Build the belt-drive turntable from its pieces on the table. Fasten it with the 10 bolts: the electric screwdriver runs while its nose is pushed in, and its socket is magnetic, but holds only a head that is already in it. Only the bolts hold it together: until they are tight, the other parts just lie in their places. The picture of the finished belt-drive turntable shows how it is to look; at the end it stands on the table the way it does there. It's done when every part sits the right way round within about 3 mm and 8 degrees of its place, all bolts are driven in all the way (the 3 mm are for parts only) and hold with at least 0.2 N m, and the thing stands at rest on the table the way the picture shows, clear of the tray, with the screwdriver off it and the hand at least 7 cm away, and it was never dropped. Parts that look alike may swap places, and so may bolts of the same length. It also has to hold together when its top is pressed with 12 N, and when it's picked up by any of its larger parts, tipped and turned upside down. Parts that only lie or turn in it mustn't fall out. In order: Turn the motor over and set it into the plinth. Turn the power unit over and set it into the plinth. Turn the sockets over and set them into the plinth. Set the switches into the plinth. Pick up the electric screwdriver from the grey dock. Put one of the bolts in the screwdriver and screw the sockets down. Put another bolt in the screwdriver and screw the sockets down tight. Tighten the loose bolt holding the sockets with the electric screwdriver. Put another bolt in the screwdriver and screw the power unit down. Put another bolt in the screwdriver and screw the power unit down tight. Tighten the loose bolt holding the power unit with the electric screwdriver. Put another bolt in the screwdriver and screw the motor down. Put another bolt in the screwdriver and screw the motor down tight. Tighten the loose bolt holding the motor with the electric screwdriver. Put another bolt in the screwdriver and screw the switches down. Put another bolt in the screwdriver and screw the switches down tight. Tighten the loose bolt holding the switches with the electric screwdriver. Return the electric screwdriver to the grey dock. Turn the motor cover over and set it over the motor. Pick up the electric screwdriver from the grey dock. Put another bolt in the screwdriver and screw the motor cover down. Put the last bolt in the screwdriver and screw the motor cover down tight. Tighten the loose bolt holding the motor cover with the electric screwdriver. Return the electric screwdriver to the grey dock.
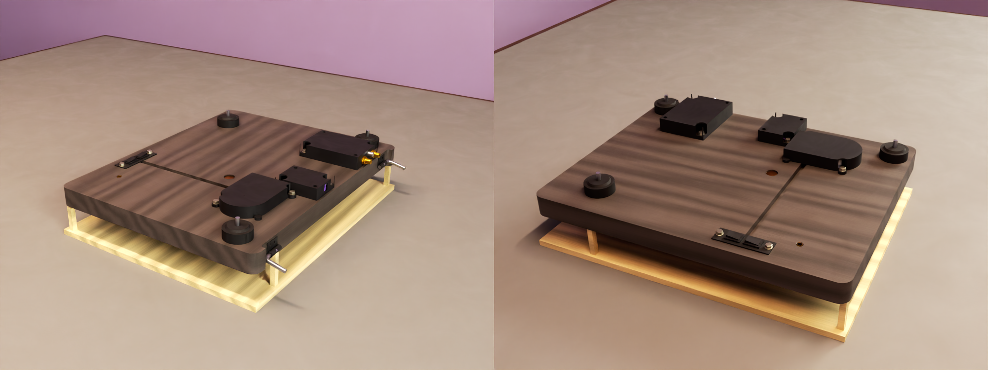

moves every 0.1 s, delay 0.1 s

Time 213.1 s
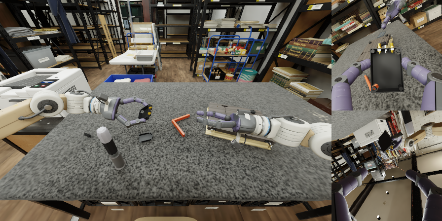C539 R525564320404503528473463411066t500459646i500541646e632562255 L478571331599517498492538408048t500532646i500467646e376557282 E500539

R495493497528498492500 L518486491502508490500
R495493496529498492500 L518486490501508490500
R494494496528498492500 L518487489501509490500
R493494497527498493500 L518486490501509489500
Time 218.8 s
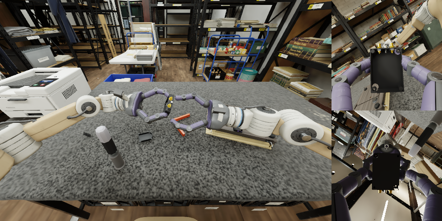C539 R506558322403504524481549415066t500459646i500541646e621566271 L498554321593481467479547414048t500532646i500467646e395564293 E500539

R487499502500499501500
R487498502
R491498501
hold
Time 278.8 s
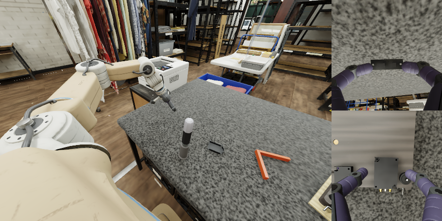C539 R662600226531594510541496409065t500459646i500540647e614523170 L509609392542589517458502591045t500532631i500470631e431541351 E545539

L501485500497500506500
L500485499497500506500
L500485499498500506500
L500486499498500505500
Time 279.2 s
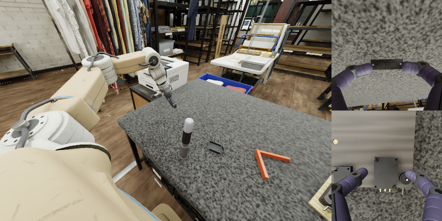C539 R661600226531594510541496409065t500459646i500540647e614523170 L509603392534593513458502591045t500532631i500470631e438536352 E545539

L500487499498500505500e520485499
L500487499498500505500
L500487499498500504500
L500489499499500504500e517488497
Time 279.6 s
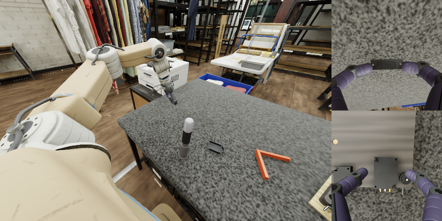C539 R661599226531594510541496409065t500459646i500540647e614523170 L509597392527596510458502591045t500532631i500470631e445530351 E545539

L499492499499500503500i500505498
L499494499
L499496499500500501500
Li500504498
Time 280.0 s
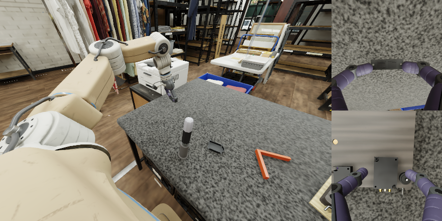C539 R661599226531594510541496409065t500459646i500540647e614522170 L509594392524597509458502591045t500532631i500470631e449526350 E545539

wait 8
L499499499
hold
hold
hold
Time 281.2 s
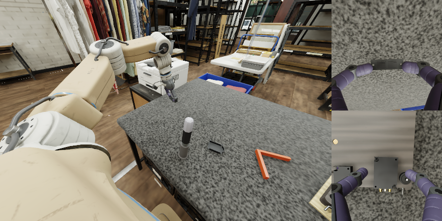C539 R661599226531594510541496409065t500459646i500540647e614522170 L509594392524597509458502591045t500532631i500470630e450526350 E545539

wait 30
B501496495
B503486483
B505472468
B506459453
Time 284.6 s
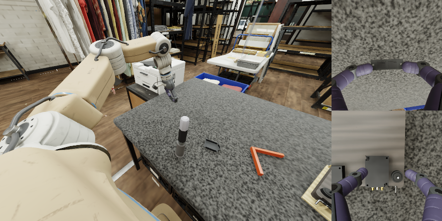C539 R662598225532594510541496409065t500459646i500540647e614522171 L509595391524597509458502591045t500532631i500470630e448525349 E545539

B507450442
B508445436
B508442432
B508445436
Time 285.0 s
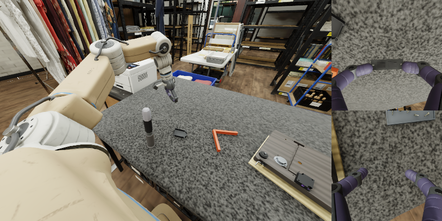C539 R661599225531594510541496409065t500459646i500540647e612523174 L509594391523597509458502591045t500532631i500470630e444525351 E545539

B507449441
B506460453
B505471466
B502486483
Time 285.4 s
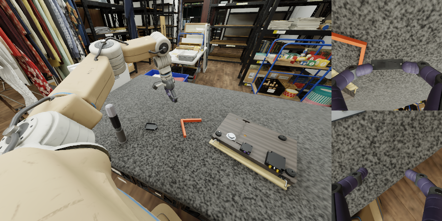C539 R661599226531594511541497409065t500459646i500540647e612522172 L508594392523597509458501591045t500532631i500470630e446525351 E545539

B503492490
L497500501 B509487482
B516476467
B522465452
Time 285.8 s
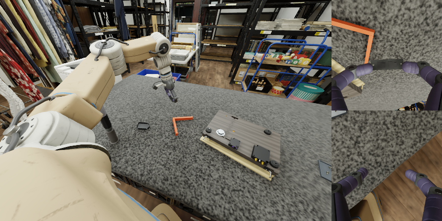C539 R662598225532594510541496409065t500459646i500540647e615522171 L510595392524597509458502591045t500532631i500470630e449526349 E545539

B526456442
B529452436
B530451435
R497496500500500500500 B528453436
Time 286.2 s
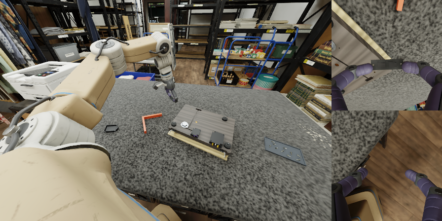C539 R661599225531594510541496409065t500459646i500540647e611523173 L509594392523597509458502591045t500532631i500470630e444525350 E545539

Li500504499 B525457442
B521465453
B515477468
B507489485
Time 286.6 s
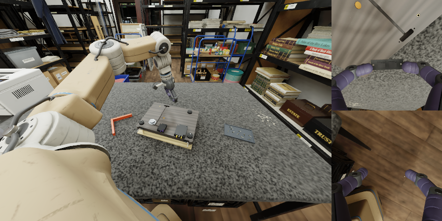C539 R661599226531595510541497409065t500459646i500540647e611522172 L508594392523597509458501591045t500532630i500470630e445525350 E545539

R495496502
hold
hold
hold
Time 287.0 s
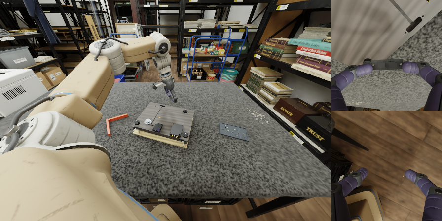C539 R661598226531594510541496409065t500459646i500540647e614522169 L509594392524597509458502591045t500532630i500470630e450526350 E545539

hold
hold
hold
hold
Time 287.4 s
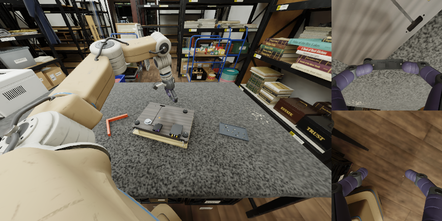C539 R661599226531595510541496409065t500459646i500540647e614522170 L509594392524597509458502591045t500532630i500470630e450526350 E545539

hold
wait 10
L499499499500501500500
L498499499501503501500
L498500500502506501500
